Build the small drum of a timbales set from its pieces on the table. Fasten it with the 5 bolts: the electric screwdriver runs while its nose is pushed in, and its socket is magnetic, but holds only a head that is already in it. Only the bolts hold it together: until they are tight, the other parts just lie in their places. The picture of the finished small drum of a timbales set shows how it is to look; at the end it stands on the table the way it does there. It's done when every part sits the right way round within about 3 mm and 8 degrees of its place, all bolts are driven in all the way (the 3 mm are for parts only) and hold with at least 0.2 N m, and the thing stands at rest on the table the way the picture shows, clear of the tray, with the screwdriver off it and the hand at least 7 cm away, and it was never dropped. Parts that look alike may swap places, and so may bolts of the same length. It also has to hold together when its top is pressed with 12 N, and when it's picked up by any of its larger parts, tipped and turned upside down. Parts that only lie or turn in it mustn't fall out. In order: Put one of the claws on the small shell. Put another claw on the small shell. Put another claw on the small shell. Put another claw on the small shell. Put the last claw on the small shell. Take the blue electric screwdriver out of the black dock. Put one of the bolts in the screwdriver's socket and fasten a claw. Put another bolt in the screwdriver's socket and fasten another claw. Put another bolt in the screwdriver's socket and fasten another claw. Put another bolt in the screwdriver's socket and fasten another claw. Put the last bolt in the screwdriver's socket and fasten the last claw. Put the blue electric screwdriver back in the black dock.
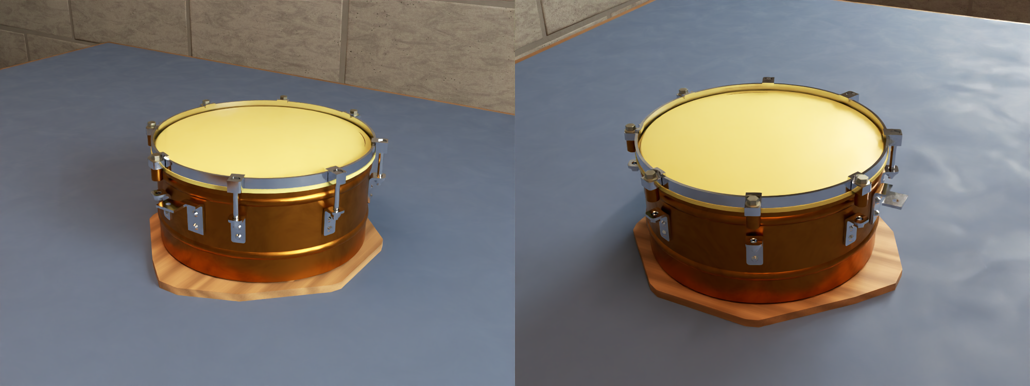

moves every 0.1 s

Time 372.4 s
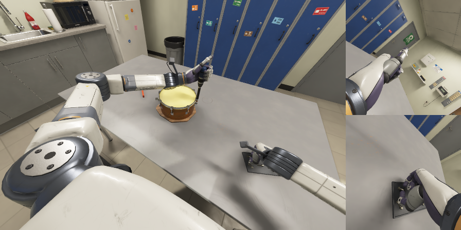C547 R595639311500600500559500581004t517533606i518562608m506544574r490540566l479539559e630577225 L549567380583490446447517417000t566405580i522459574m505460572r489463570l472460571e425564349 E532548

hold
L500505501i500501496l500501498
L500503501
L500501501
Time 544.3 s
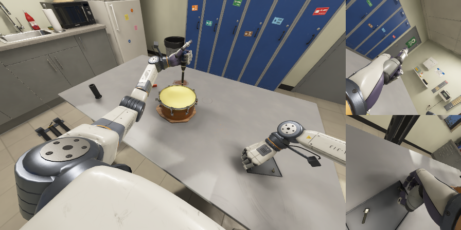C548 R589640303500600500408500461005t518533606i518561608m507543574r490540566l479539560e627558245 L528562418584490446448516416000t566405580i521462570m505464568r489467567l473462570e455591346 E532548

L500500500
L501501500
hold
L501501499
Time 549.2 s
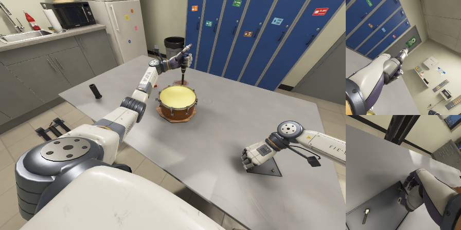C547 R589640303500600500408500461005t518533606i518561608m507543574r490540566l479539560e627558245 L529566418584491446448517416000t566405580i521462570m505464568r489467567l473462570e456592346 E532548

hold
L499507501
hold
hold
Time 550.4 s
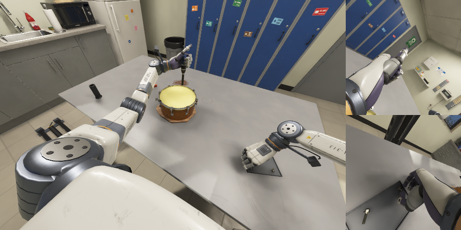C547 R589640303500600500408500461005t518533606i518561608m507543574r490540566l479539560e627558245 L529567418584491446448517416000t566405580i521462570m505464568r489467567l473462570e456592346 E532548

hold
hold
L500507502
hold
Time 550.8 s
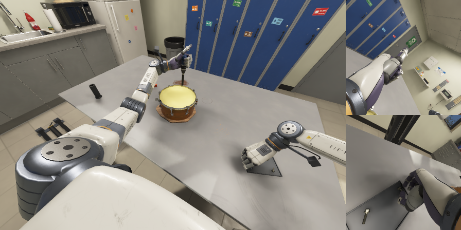C547 R589640303500600500408500461005t518533606i518561608m507543574r490540566l479539560e627558245 L529567418584491446448517416000t566405580i521462570m505464568r489467567l473462570e456592346 E532548

hold
hold
L500507502
hold
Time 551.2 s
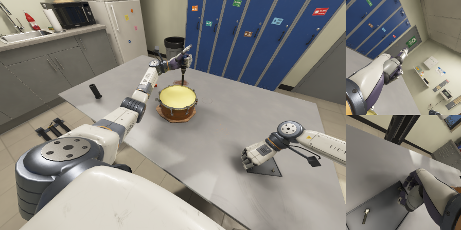C547 R589640303500600500408500461005t518533606i518561608m507543574r490540566l479539560e627558245 L529568418584491446448517416000t566405580i521462570m505464568r489467567l473462570e456592346 E532548

hold
hold
hold
hold
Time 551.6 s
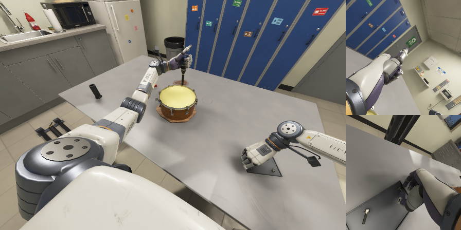C547 R589640303500600500408500461005t518533606i518561608m507543574r490540566l479539560e627558245 L529568418584491446448517416000t566405580i521462570m505464568r489467567l473462570e456592346 E532548

L499506501
hold
hold
L500504501
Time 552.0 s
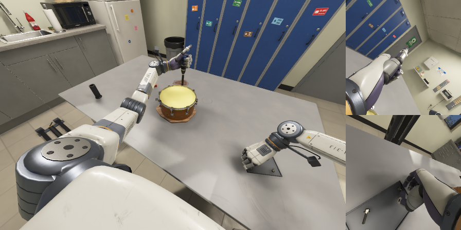C547 R589640303500600500408500461005t518533606i518561608m507543574r490540566l479539560e627558245 L529568418584491446448517416000t566406580i521462570m505464568r489467567l473462570e455592346 E532548

L500502502
L500501502
L499500502e496501501
L499500501r499498494
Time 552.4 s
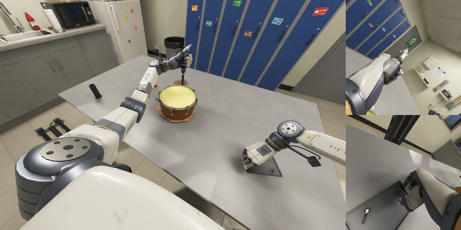C547 R589639303500600500408500461005t518533606i518561608m507543574r490540566l479539560e627558245 L529566418584491446448516416000t566406580i521462570m505464568r489467567l473462570e455591346 E532548

hold
hold
hold
hold
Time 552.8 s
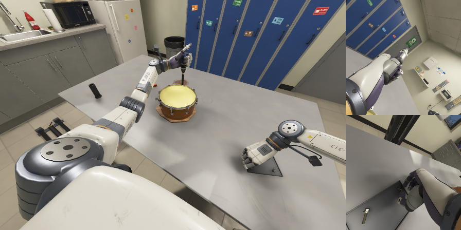C548 R589639303500600500408500461005t518533606i518561608m507543574r490540566l479539560e627558245 L529566418584490446448516416000t566405580i521462570m505465568r488467566l473462570e454591346 E532548

L500501501
hold
hold
hold
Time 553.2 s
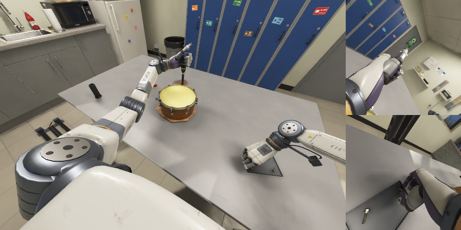C548 R589639303500600500408500461005t518533606i518561608m507543574r490540566l479539560e627558245 L529566418584490446448516416000t566405580i521462570m505465568r488467566l473462570e455591346 E532548

hold
hold
hold
hold
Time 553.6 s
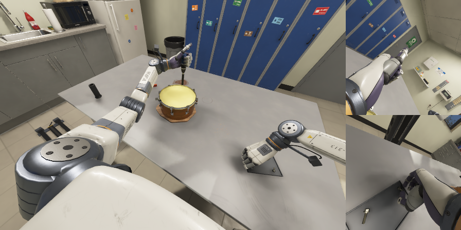C548 R589639303500600500408500461005t518533606i518561608m507543574r490540566l479539560e627558245 L529566418584490446448516416000t566405580i521462570m505465568r488467566l473462570e455591346 E532548

hold
hold
hold
hold
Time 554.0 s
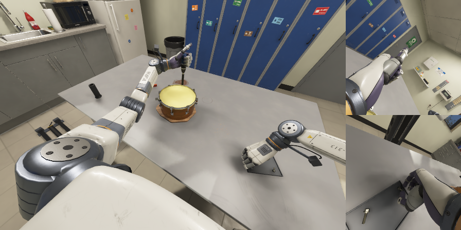C548 R589639303500600500408500461005t518533606i518561608m507543574r490540566l479539560e627558245 L529566418584490446448516416000t566405580i521462570m505465568r488467566l473462570e455591346 E532548

hold
hold
hold
hold
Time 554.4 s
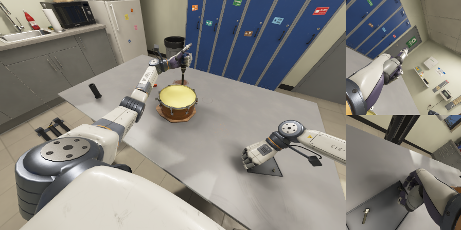C548 R589639303500600500408500461005t518533606i518561608m507543574r490540566l479539560e627558245 L529566418584490446448516416000t566405580i521462570m505465568r488467566l473462570e455591346 E532548

hold
hold
hold
hold
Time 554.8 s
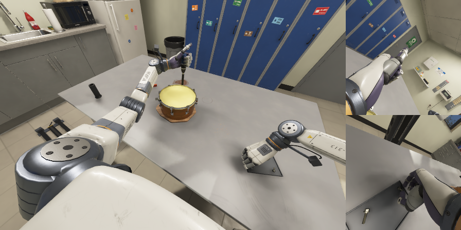C548 R589639303500600500408500461005t518533606i518561608m507543574r490540566l479539560e627558245 L529566418584490446448516416000t566405580i521462570m505465568r488467566l473462570e455591346 E532548

hold
hold
hold
hold
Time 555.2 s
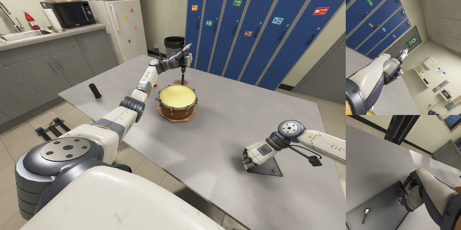C548 R589639303500600500408500461005t518533606i518561608m507543574r490540566l479539560e627558245 L529566418584490446448516416000t566405580i521462570m505465568r488467566l473462570e455591346 E532548

L500500500
L500499500
L500498501
hold
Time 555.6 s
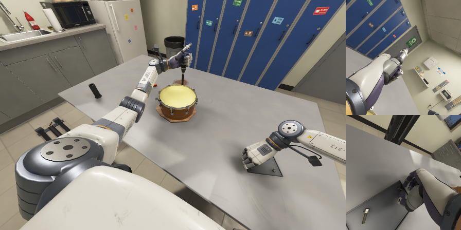C548 R589639303500600500408500461005t518533606i518561608m507543574r490540566l479539560e627558244 L529566418584490446448516416000t566405580i521462570m505465568r488467566l473462570e455591346 E532548

L500497500
L500496499
L500495499
L500492499
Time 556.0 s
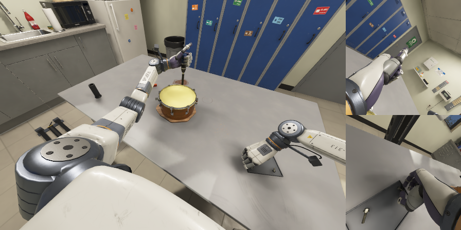C548 R589639302500600500408500461005t518533606i518561608m507543574r490540566l479539560e627558244 L529565418584490447448515416000t566405580i521463570m505465568r488467566l473462570e455591345 E532548

L500490498
L500492498l500500497
L500497500m500498494
L500498501
